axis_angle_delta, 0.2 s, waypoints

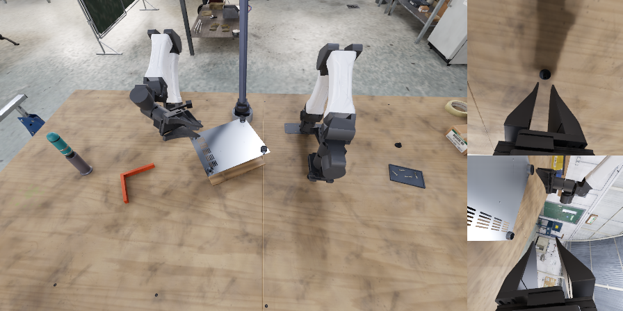R 291 -133 199, 47 86 -20, -25 34 91, 38. L 328 283 56, 1 1 -100, 5 100 1, 24. Camera 806 51 719, -62 -8 -78, -8 100 -4

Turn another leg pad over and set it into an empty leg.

right position: -0.1 1.5 0.5; rotation: 0.71 0.41 0.56 7.3
left position: 0.0 0.0 -0.4; rotation: 0.01 0.21 -0.98 0.2
